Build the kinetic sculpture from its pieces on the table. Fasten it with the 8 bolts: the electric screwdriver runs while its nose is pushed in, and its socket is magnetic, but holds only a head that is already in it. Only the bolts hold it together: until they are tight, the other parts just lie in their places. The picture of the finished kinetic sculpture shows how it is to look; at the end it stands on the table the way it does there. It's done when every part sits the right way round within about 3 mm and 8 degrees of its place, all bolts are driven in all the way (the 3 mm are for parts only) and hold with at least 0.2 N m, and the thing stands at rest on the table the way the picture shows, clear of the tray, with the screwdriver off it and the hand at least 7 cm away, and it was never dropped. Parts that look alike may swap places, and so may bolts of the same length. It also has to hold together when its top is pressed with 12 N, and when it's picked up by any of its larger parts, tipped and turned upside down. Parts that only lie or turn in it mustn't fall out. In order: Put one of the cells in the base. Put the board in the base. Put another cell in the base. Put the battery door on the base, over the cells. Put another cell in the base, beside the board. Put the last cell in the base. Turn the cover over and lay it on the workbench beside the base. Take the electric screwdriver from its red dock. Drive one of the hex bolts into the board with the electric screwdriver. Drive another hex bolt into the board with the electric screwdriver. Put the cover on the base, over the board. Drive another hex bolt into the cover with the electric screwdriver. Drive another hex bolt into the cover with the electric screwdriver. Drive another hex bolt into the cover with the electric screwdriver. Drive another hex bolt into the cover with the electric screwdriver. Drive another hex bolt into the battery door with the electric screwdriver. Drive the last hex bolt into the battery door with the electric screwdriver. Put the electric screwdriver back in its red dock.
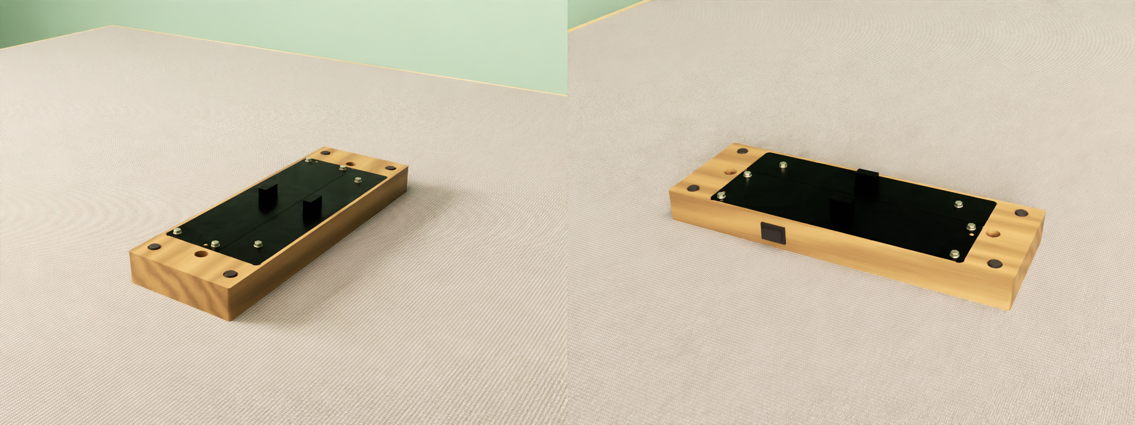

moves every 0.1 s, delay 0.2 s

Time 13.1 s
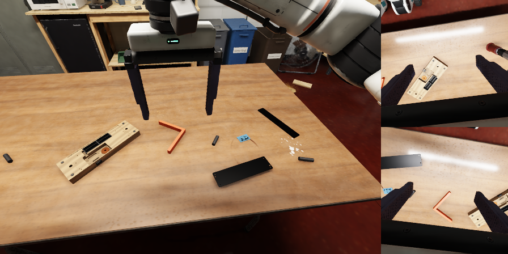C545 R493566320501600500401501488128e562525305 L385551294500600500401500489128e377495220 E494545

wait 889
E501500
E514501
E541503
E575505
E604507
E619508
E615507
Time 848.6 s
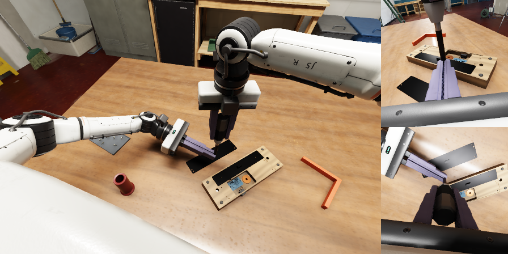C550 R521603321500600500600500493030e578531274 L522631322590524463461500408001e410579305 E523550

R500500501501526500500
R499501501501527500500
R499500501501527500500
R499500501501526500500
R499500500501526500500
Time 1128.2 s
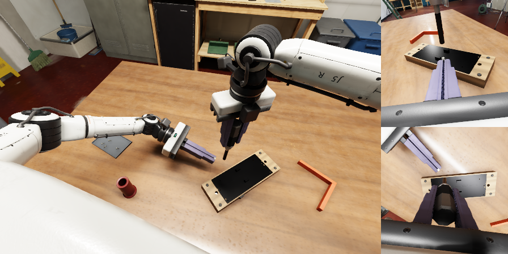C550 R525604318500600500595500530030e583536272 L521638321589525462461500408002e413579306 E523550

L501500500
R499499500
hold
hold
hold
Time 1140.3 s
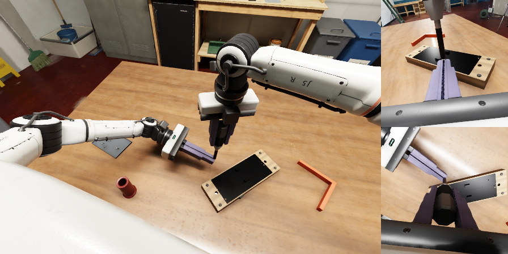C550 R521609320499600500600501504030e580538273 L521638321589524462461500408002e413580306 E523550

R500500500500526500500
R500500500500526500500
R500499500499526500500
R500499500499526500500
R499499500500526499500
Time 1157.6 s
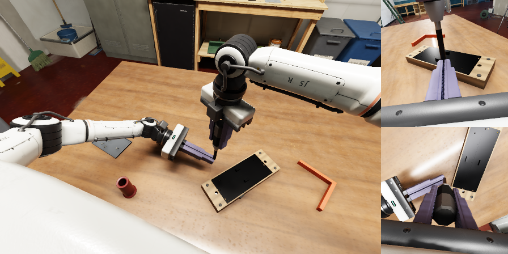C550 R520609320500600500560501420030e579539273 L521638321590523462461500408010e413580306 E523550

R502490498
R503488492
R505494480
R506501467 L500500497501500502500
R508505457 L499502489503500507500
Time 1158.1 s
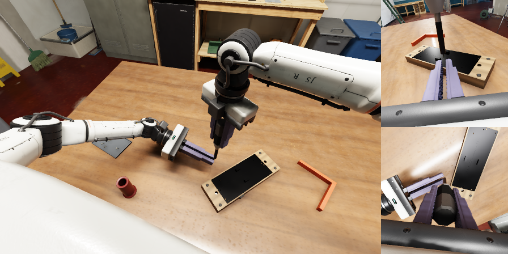C550 R521606318499600501560501420030e583537272 L521638321590523462461500408007e413580306 E523550

R508509457 L497505478506500513500
R505516468 L494508464508500520500
R502521481 L493510459509500523500
R500519492 L493512467508500519500
R500513498 L495513478506500513500
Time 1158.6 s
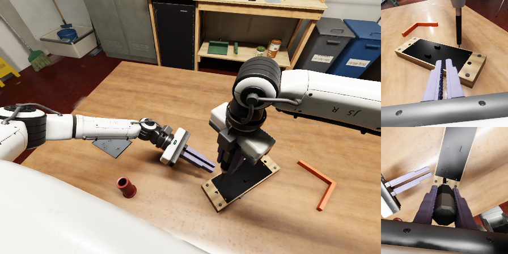C550 R525612299499600501560501420030e593540267 L519641309581547466461500408007e405567309 E523550

R500507500 L497513488
L499511495
L499508499
L500504501
hold
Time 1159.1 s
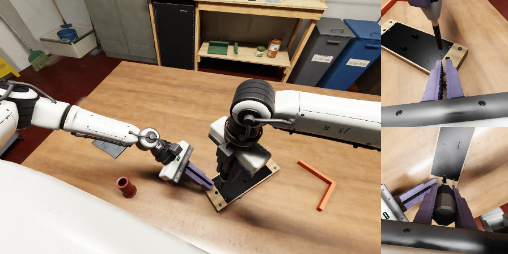C550 R525617298499600501560501420030e593542267 L518647301573561470461501408007e407563311 E523550

hold
hold
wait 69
R500500500
R501504500
R502509500
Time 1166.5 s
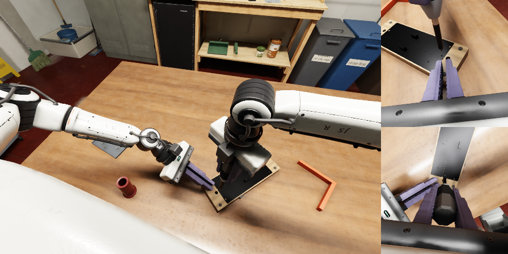C550 R525617298499600501560501420030e593542267 L518647301573561470461501408007e407564311 E523550

R503510501
R502509501
R501506501
R500504501
R500503500
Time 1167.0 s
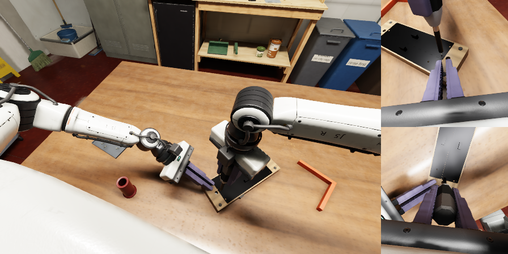C550 R525621298499600500560501420030e593545267 L518647301573561470461501408007e407564311 E523550

hold
R500502500
hold
hold
hold
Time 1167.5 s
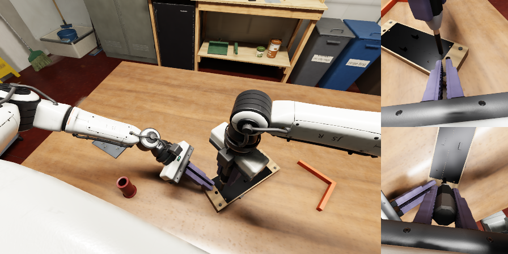C550 R526622298500600501560501420030e593545267 L518647301573561470461501408007e407564312 E523550

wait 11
R500501501
R499501501
R499501502
R498501502500500500500
hold
R500500500
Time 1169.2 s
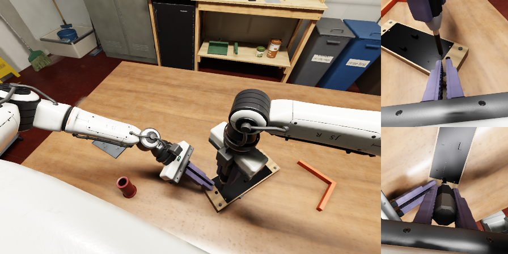C550 R525622298500600500560500420030e592545267 L518647301573561470461501408007e407564311 E523550

R501500499
hold
hold
hold
hold
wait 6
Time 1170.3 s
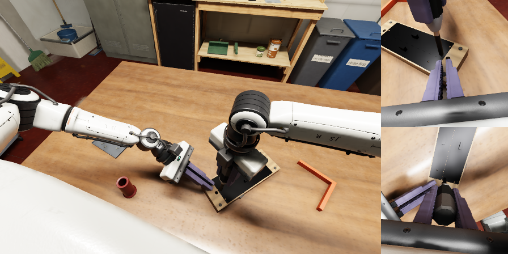C550 R525623298500600500560501420030e593545267 L518647301573561470461501408007e407564311 E523550

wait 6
R500500500
R500502500
R500503500
R500504500
R500505500
R500506500
R500506500
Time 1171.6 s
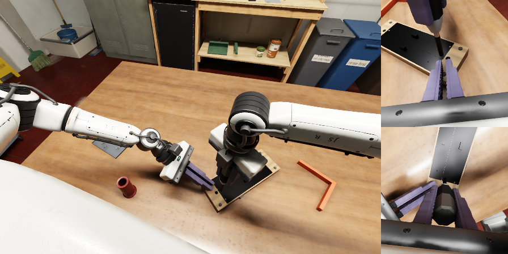C550 R525624298500600501560501420030e593546267 L518647301573561470461501408007e407564312 E523550

R500506500
R500506500
R500506500
hold
hold
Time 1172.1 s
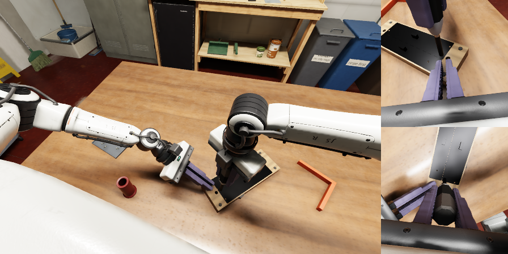C550 R525624299500600500560500420030e592546267 L518647301573561470461501408007e407564312 E523550

hold
hold
hold
hold
hold
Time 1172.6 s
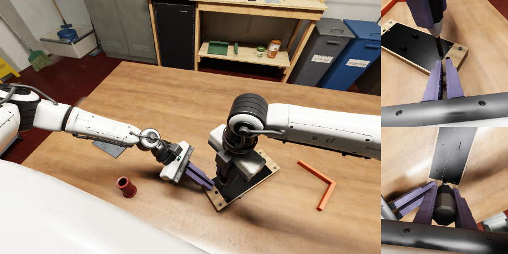C550 R525625299500600500560500420030e592547267 L518647301573561470461501408007e407564312 E523550

hold
hold
hold
hold
hold
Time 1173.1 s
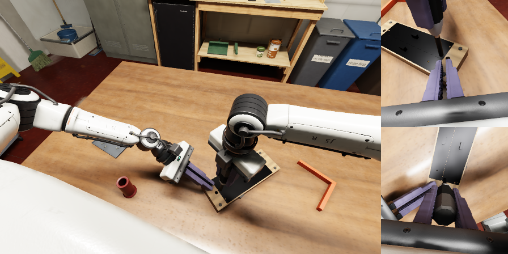C550 R525625299500600500560500420030e592547267 L518647301573561470461501408007e407564312 E523550

hold
hold
hold
hold
hold
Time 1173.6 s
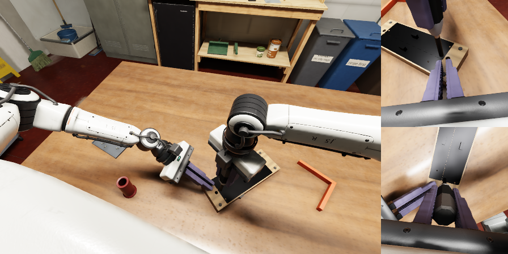C550 R525625298500600500560500420030e592547267 L518647301573561470461501408007e407564312 E523550

hold
hold
hold
hold
hold
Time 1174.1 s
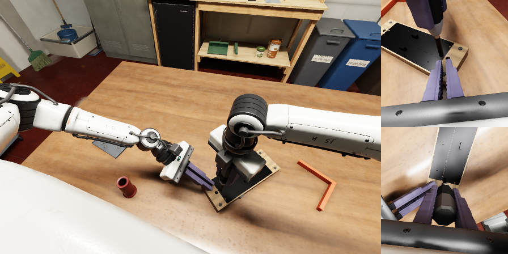C550 R525625298500600500560500420030e592547267 L518647301573561470461501408007e407564312 E523550

hold
hold
hold
hold
hold
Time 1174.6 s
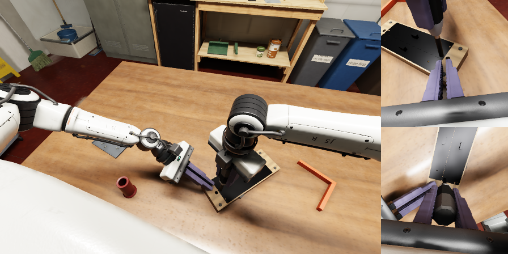C550 R525625298500600500560500420030e592547267 L518647301573561470461501408007e407564312 E523550

hold
hold
hold
hold
hold
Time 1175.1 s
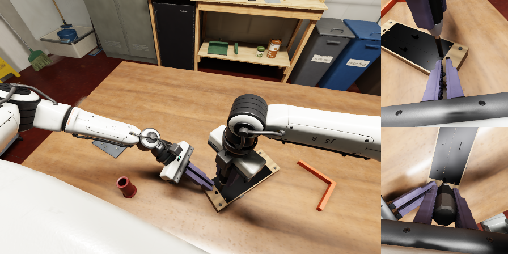C550 R525625298500600500561500420030e592547267 L518647301573561470461501408007e407564312 E523550

hold
hold
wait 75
R500503500
R500500500
R500497500
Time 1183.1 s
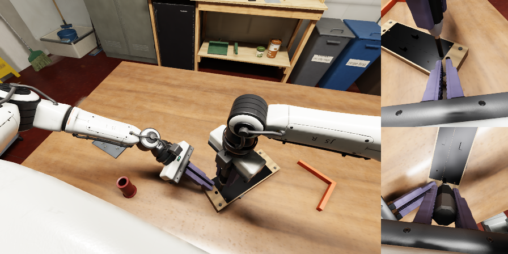C550 R525625298500600500560500420030e592547267 L518647301573561470461501408007e407564312 E523550

R500495500
R500492500
R500486500
R500485500 L498502501
R500487500 L497496502
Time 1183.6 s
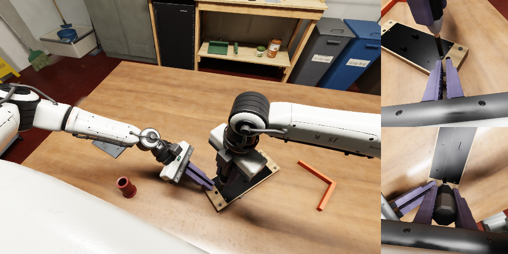C550 R525622298500600500560500420030e593545267 L518647301573561470461501408007e407564311 E523550

R500491500 L492486503e494485502
L483473506
L472470512501498503500
L462479519503490509500
R500499500 L457490524504482515500
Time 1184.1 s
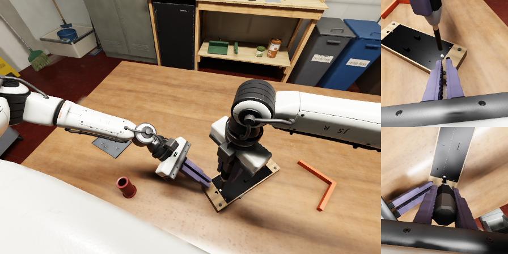C550 R525617298500600500560500420030e593543267 L512639303573562470462501408007e399554310 E523550

L457495524503480516500
L458497523502480516500e483473486
L456501524500478518500e480491481
Re500499500 L452503527499475520500e480503480
L449503530498471520500e483508481
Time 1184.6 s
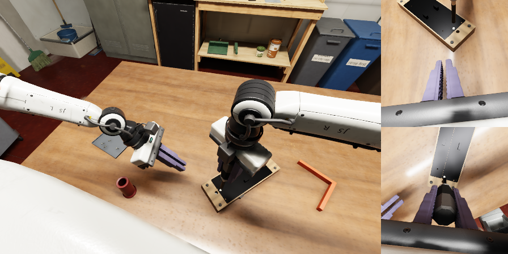C550 R525617298500600500560500420030e593543267 L490634315559581496494500400007e387538302 E523550

L448502530496466519500
L451501528494462517500
R500499500 L455499525493460514500
L458500521493459511500
L462501518494458508500
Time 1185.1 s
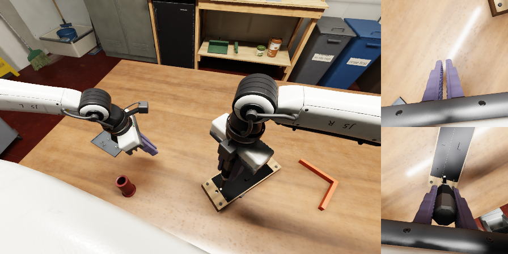C550 R525615298500600500560501420030e593541267 L463632330526596514552499415007e382537296 E523550

L466502516494457505500
L469501515495457503500
L471502514496457502500e501497501
L473503513497457501500
L476503513497457500500
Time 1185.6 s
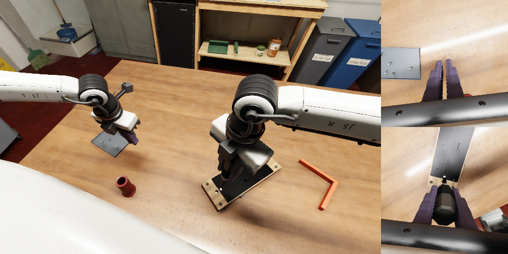C550 R525615298500600500560500420030e593541267 L444633339504599514598499478007e381537295 E523550

L476504512497457500500
L477502513497458499500
L477501512497458499500
L477500511498457498500
L477502511498457498500e500498499
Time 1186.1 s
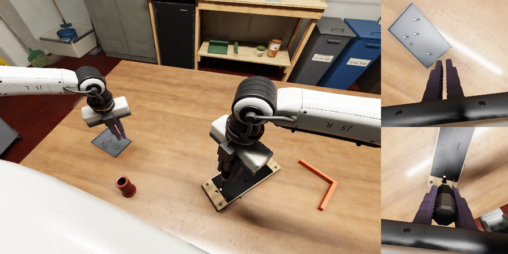C550 R525616298500600500560500420030e593541267 L431635346496600507583499556007e382538296 E523550

L476503512499457498500
L477503514499458498500
L479508511499461497500
L483513509500466497500
L489522505501477499500
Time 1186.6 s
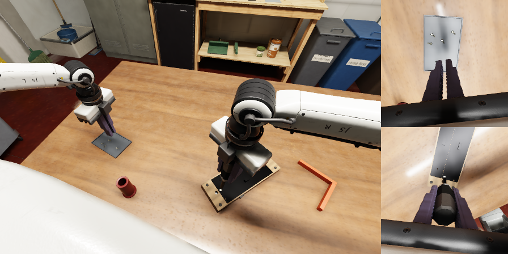C550 R525617298500600500560501420030e593542267 L419637353498600500517500599007e381540295 E523550

L496528502501489500500
L499525500
L499518500
L500509500500500500500
L500503499
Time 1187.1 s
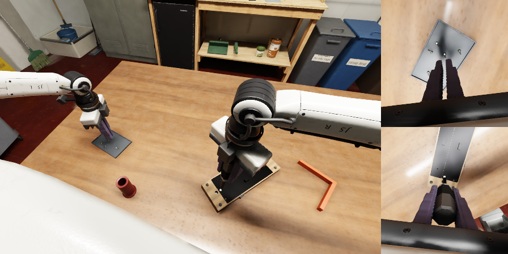C550 R525617298500600500560500420030e593542267 L415649355500600500488500599007e384543298 E523550

hold
hold
hold
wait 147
L499504501
L499508501500499500500
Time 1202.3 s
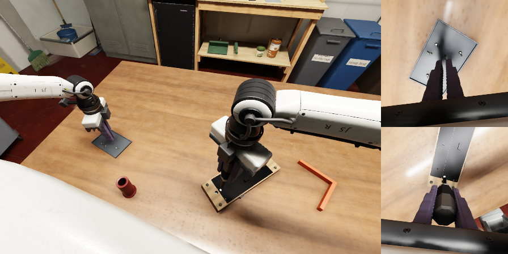C550 R525617298500600500560500420030e593542267 L415651355500600500488500599007e384543299 E523550

L499510501
L500509501
L500505501
hold
L500501500
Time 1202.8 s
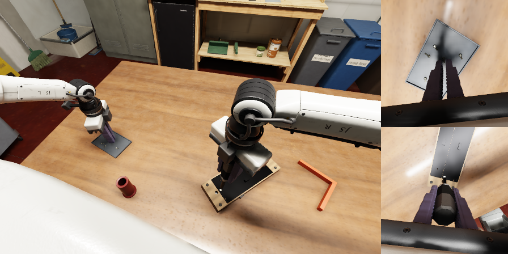C550 R525617298500600500560500420030e593542267 L414655355500600500487500599007e386544300 E523550

L500501500500500500493
hold
hold
hold
hold
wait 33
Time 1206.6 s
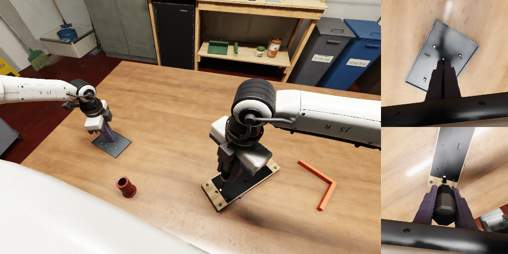C550 R525617298500600500560501420030e593542267 L414655356500600500487500599002e386545300 E523550

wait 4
R500496500 L500497500
R500489500 L500491499
R500482506500501500500 L501481498500503500500e494491494
R501479519500503500500 L505469499500509501500
R502480531500506500500 L513470498500518502500
R503484540500507500500 L520482496500531503500
R504486542501507500500 L525493495501539504500
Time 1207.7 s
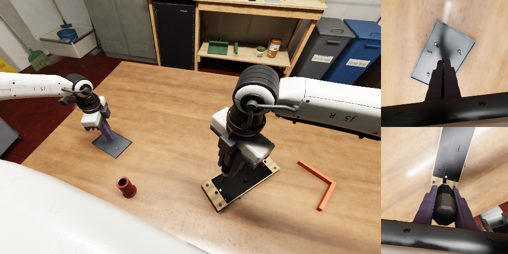C550 R526610304500600500558500418030e591538268 L416646355499600501497499600002e383541298 E523550

R504487537501507500500 L526498495501542505500
R503489529501506500500 L526499494502542504500e508497509
R501492520501504499500 L527498494503542503500
R501495511 L528497494503541503500
R500497504 L529498495503541502500
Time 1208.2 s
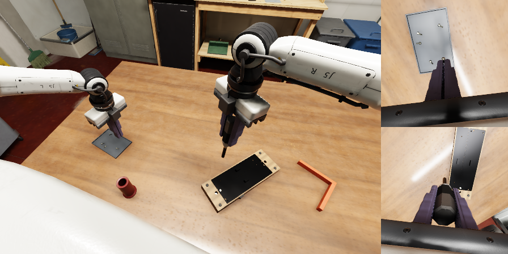C550 R527604322500600500547500412030e582535272 L429642352494600506565499576002e386540301 E523550

L529498496504542501500
L528498495505542501500
L528499494505542500500e502497502
L529499494504542499500
L532499494505542499500
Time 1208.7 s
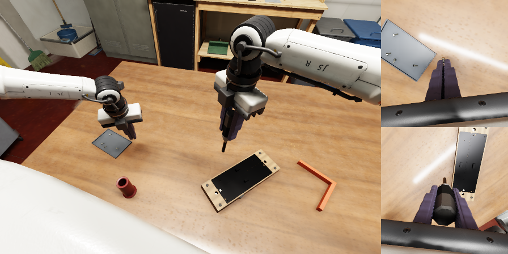C550 R527603324500600500547500411030e581535272 L445641349499598518600500507002e388540303 E523550

L535500493507541497500
L538500493508541495500
L541499493509541493500e502500502
L545498491509540489500
L549497488509538485500
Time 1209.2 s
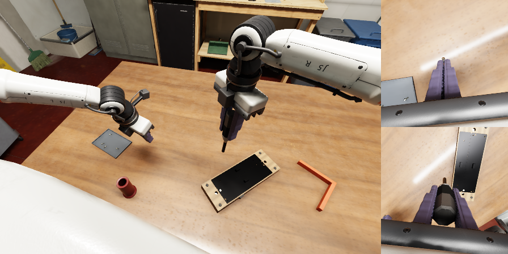C550 R527603324500600500546500411030e581535273 L464641346520595523575500434002e390541304 E523550

L547497486508534484500
L540497488506526484500e507502506
L534498490504519485500
L532497491503517486500e505516503
L533498490503516485500
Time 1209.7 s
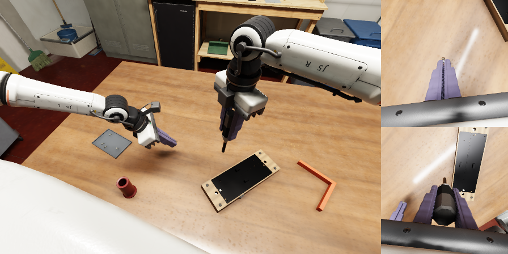C550 R527603324500600500546500411030e581535272 L488640339556582513524499403002e393542307 E523550

L534498490502515484500
L534497490501514483500
L539496487499517480500
L547494483498520476500
L548494482497520474500
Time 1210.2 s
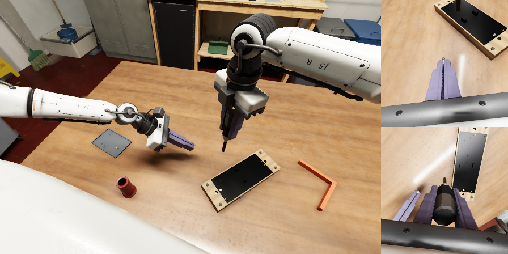C550 R527602324500600500547500411030e581535272 L506638334578562495495499400002e397561306 E523550

L543495482495518476500
L531498487496514482500
L519502493498508490500
L508503497499504496500
hold
